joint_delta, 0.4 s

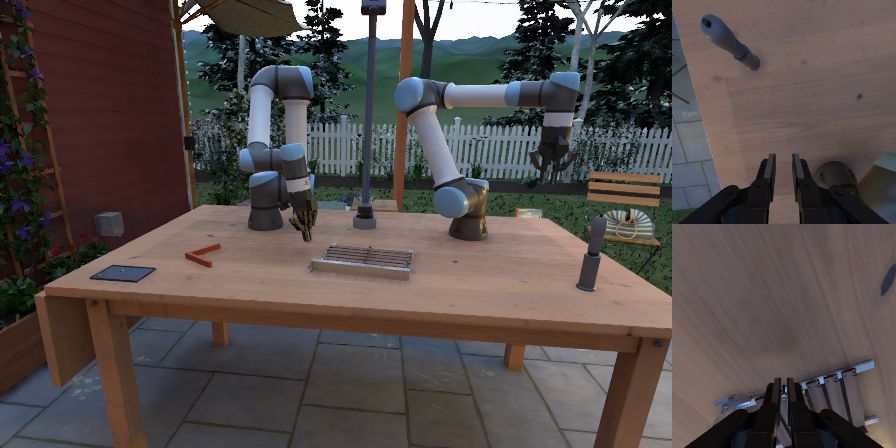R joints 12 -4 139 139 81 -51, 380 -179 80, 4 17 -98, -89 46 5, 6. L joints -54 -28 119 91 90 -61, 338 573 290, -1 1 -100, -13 -99 0, 18. Camera 1563 51 470, -95 -11 -28, -12 99 1

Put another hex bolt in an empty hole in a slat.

R623568467518547431494 L499499500500499499500
